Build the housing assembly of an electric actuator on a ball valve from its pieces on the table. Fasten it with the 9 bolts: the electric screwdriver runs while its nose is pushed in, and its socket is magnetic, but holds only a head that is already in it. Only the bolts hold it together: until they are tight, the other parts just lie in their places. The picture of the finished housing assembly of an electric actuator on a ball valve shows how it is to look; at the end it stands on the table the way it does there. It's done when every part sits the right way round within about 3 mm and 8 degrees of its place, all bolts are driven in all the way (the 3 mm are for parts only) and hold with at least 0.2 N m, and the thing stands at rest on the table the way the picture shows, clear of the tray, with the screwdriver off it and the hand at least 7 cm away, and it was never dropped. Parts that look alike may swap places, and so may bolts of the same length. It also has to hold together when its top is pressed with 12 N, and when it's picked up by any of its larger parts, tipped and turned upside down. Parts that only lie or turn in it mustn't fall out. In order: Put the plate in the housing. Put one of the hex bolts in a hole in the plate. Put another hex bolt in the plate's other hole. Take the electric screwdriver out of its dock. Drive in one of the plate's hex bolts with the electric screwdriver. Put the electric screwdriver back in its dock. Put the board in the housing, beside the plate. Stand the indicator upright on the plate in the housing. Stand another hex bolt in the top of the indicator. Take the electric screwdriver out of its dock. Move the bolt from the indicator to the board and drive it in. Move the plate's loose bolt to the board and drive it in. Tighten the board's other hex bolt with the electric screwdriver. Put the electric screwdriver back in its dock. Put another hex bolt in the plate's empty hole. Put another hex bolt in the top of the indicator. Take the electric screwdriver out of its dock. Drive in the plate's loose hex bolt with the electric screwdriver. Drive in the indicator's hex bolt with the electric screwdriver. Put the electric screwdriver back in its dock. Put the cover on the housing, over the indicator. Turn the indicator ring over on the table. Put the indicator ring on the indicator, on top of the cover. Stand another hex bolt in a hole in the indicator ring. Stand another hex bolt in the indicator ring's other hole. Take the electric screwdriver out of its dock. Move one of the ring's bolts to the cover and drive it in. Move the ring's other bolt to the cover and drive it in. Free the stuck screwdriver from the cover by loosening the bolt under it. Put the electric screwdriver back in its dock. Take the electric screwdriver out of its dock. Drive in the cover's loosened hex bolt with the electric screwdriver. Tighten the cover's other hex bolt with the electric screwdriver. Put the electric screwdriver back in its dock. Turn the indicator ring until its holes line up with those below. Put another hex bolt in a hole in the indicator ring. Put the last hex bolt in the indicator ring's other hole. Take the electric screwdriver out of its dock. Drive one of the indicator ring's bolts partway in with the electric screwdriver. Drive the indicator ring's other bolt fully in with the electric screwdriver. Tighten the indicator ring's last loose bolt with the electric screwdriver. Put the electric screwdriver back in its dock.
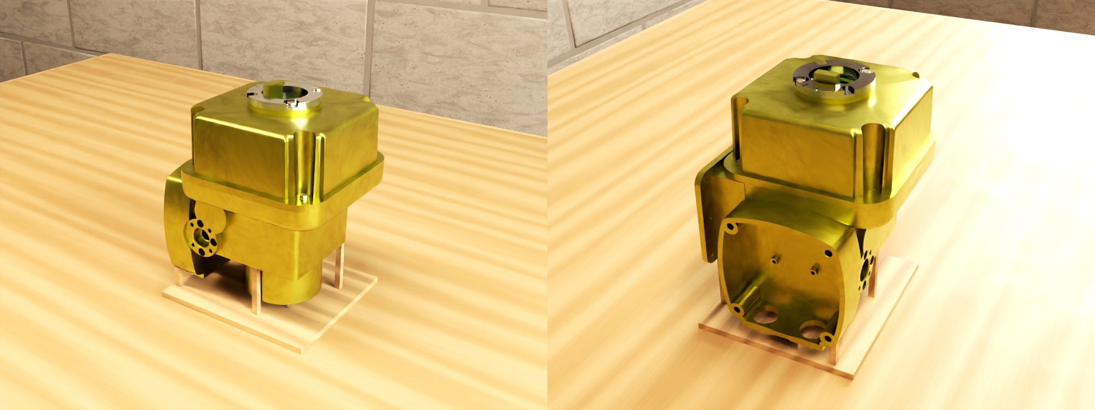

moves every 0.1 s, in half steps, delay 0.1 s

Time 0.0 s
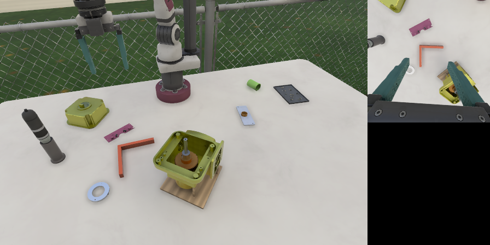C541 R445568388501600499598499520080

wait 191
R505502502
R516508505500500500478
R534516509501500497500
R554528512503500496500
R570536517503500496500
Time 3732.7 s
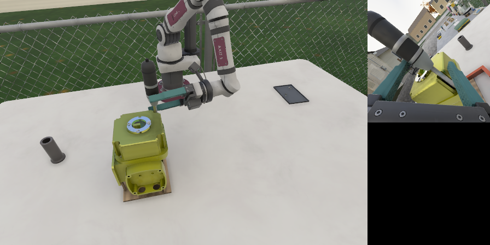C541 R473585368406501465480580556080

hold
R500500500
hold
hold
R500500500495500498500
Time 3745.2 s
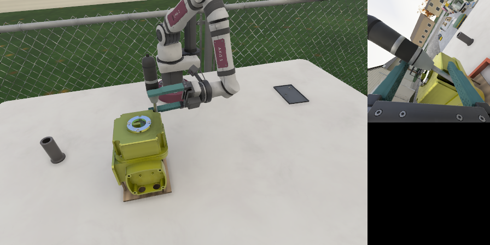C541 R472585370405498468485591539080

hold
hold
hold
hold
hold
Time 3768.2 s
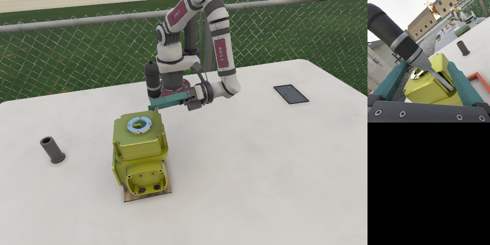C541 R473586367406500465475569568080

hold
hold
hold
hold
hold
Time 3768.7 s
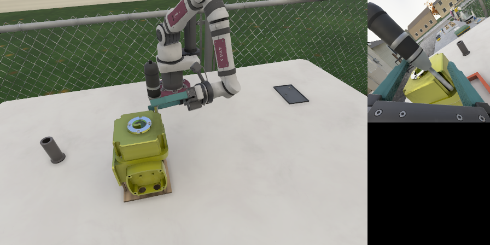C541 R473586367406500465475569568080

hold
hold
hold
hold
hold
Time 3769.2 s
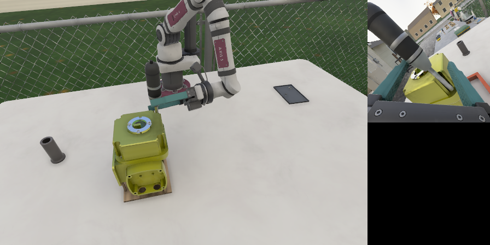C541 R473586367406500465475569568080

hold
hold
hold
hold
hold
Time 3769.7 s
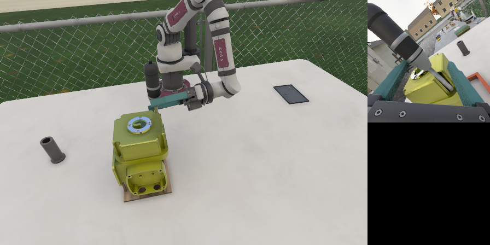C541 R473586367406500465475569568080

hold
hold
hold
hold
hold
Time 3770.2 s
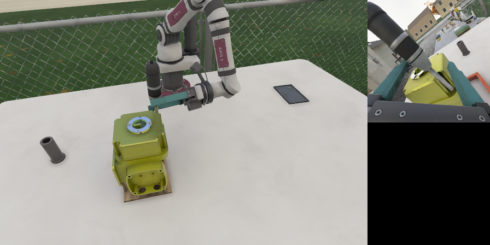C541 R473586367406500465475569568080

hold
hold
hold
hold
hold
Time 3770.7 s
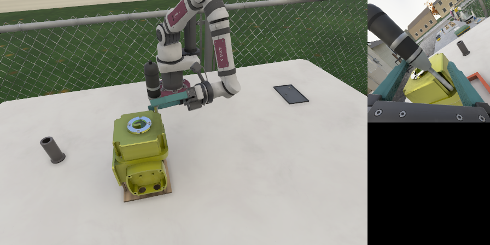C541 R473586367406500465475569568080

hold
hold
hold
hold
hold
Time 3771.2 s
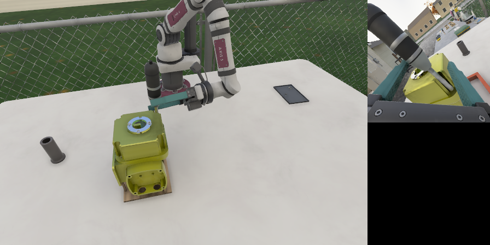C541 R473586367406500465475569568080

hold
hold
hold
hold
hold
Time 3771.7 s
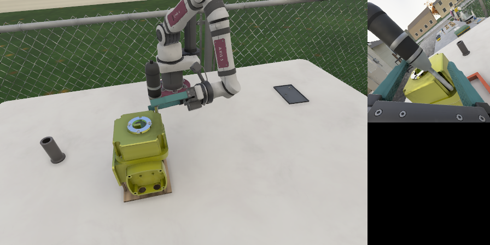C541 R473586367406500465475569568080

hold
hold
hold
hold
hold
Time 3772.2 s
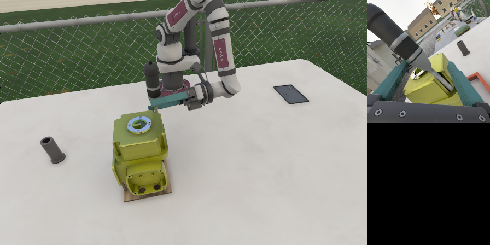C541 R473586367406500465475569568080

hold
hold
hold
hold
hold
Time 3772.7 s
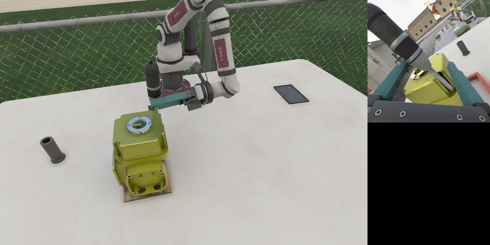C541 R473586367406500465475569568080

hold
hold
hold
R504500503
R512500505
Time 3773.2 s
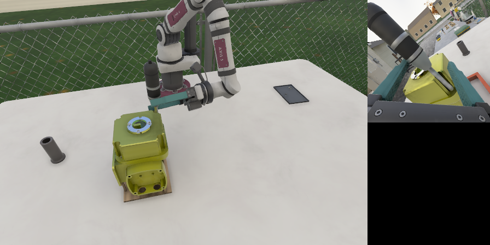C541 R473586367406500465475569568080

R518500508
R524500510
R529500512
R532500512
R534498513
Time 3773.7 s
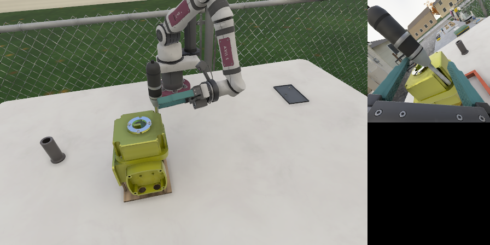C541 R479586370406500465475569568080

R532498512503500501460
R528500510507502501460
R523502506515504503460
R515504503527506504463
R506504499537508505500
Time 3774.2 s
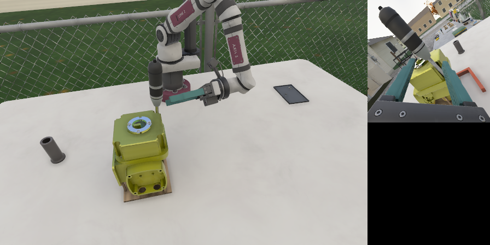C541 R487586372406502467475563574041

R500504496545508507500
R495504496548510508500
R494504494549510507500
R494504494549510507500
R494504494547508507500
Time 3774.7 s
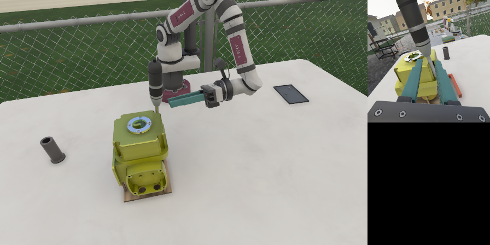C541 R487587371403508478480525595026

R493504495542506507503
R488504495532506505500
R484504495522504504495
R479502495
R477502494503500501500
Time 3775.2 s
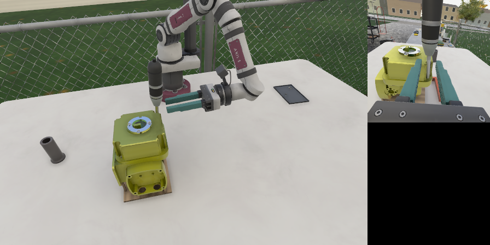C541 R484588370401510486485495599028

R475502495
R475502495
R478502496
R480502497
R488502499
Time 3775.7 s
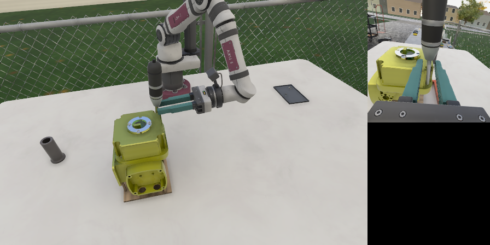C541 R477589369401509486485495599024

R494500501
hold
hold
hold
hold
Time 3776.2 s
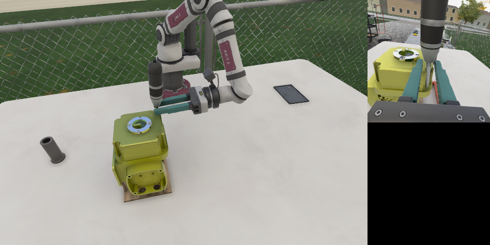C541 R476589369401509486485495599024

hold
hold
hold
hold
hold
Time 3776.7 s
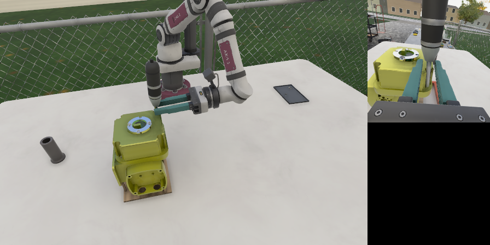C541 R476589369401509486485495599024

R500500500500500500503
R498500501500510500500
R496500502500524500500
R495502503498530501497
R493502504498530501500
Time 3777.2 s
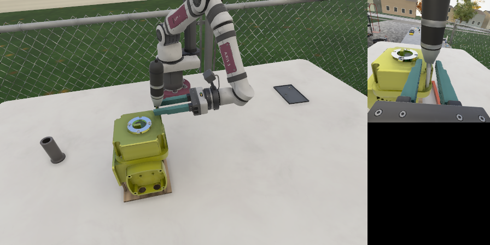C541 R476589369401509497496495600027

R493500504498530501500
R495500503500530500500
R495500503500530500500
R495502503498530501500
R495502503498520501500
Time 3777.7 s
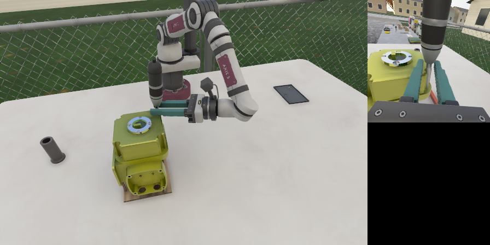C541 R474589370403510524524496597022

R498502501500508500500
hold
R500500500500500500478
hold
hold
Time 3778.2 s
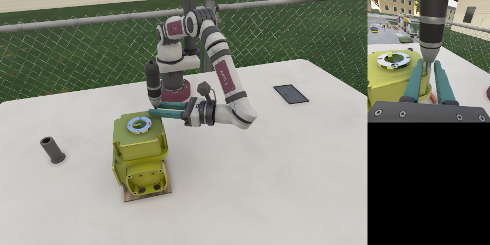C541 R474589370405510531530496595014

hold
hold
hold
R500500500500498500500
R501498497500488500500
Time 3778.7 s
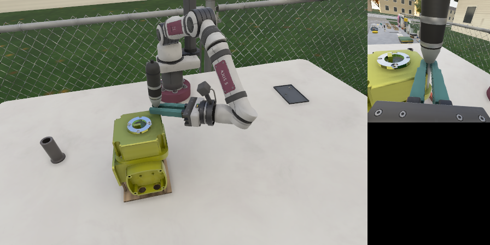C541 R474589370405510530530496595009

R500498496498472501500
R502498495498464501500
R502498495498462501500
R502498495500462500500
R503498496500462500500
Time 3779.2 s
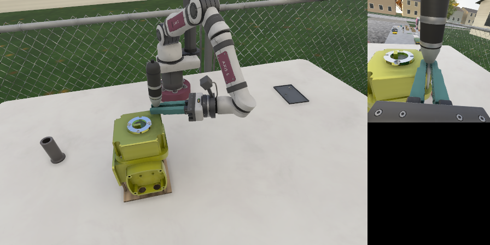C541 R474589369401510503503496600010

R503498496498464501500
R503498496498464501500
R504498495500462500500
R503498496500464500500
R503496496500464500500
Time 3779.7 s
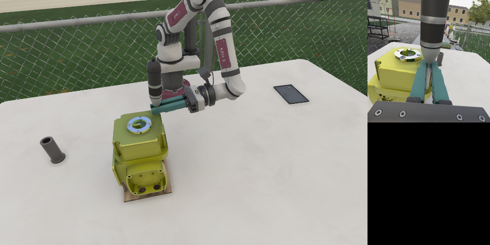C541 R474589368405509469468497595009

R503496496500464500500
R503496496500464500500
R505496497498464501500
R505496497498464501500
R504496498500464500500
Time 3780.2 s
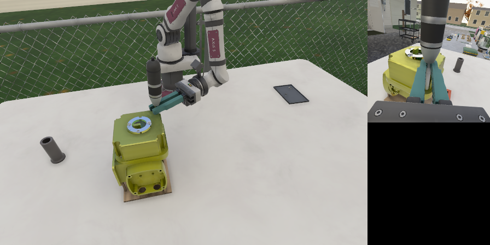C541 R474589367422508438438497578010

R502498499500476500500
hold
hold
hold
hold
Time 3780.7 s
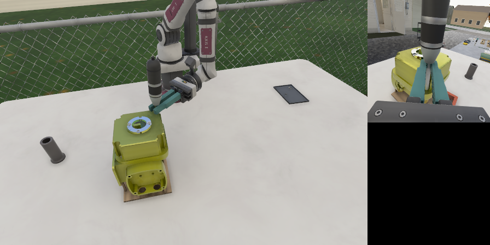C541 R475589367431508428428496569009

hold
hold
hold
hold
hold
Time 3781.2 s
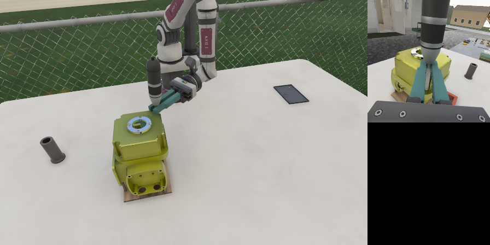C541 R475589367431508428428496569009

R503498501499498498515
R503498501500498500512
R501498502500500500500
hold
R497500499500508500500
